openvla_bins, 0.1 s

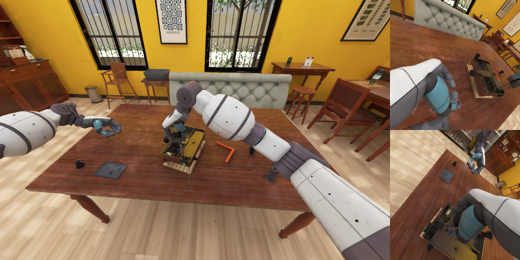R -84 43 660, 22 74 64, -95 1 32, 22, tips 21 31 152, 34 74 153, 8 73 154. L -441 28 731, 72 69 3, -28 33 -90, 1, tips 25 -42 133, 27 -74 135, 9 -54 93. Base. Head 0 38. Camera 662, 0 -79 -62

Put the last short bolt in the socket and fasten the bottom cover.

129 128 128 129 127 129 16 128 128 128 128 128 128 128 128 128 128 128 128 128 128 128 4 128 128 128 128 128 128 128 128 128 128 128 128 128 128
